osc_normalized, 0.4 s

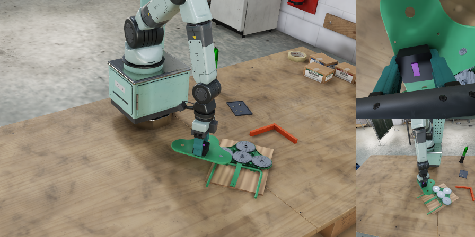R 384 -30 849, 0 -1 -100, -54 84 0, 48. Camera 1353 -860 1736, -68 51 -52, 57 82 5

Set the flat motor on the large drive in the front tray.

[0.178, 0.547, 0.005, 0.002, -0.008, 0.081, 0.20]
